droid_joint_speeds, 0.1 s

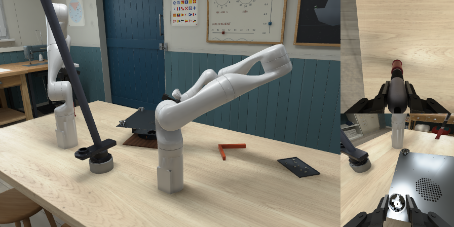R joints -39 68 -78 122 26 41 74, 298 -95 137, -37 65 -66, 87 50 0, 34. L joints -49 31 8 89 -4 61 58, 351 725 185, 0 0 -100, 0 -100 0, 31. Camera -679 -907 599, 75 58 -31, 61 -79 -2

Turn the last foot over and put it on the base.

[0.00, 0.00, 0.00, 0.00, 0.00, 0.00, 0.00, 0.43, 0.00, 0.00, 0.00, 0.00, 0.00, 0.00, 0.00, 0.75]
